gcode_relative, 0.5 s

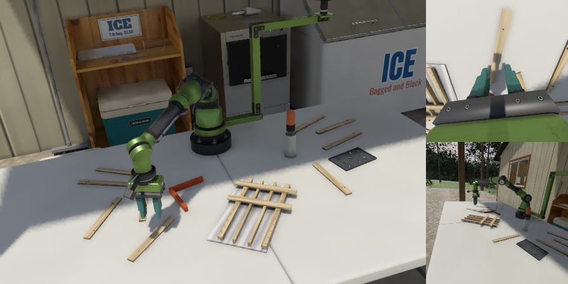R 466 -310 847, -1 0 -100, -41 -91 1, 35. Camera 1477 -346 1622, -85 20 -49, 27 96 -8

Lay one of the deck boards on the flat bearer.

G91 G1 X11.4 Y-8.7 Z-27.7 A0.3 B-0.2 C-20.3 S35.8
